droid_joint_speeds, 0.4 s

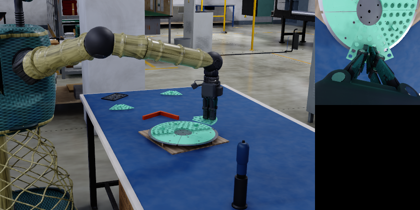R joints 131 60 34 78 -66 -76 56, 769 -647 117, 0 2 -100, 77 64 1, 7. Torso joints 505. Base. Camera -30 -2163 646, 33 90 -27, 94 -35 0

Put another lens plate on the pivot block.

[-0.01, 0.00, -0.01, 0.00, 0.00, 0.02, 0.00, 1.00, 0.000, 0.000, 0.000, 0.000]
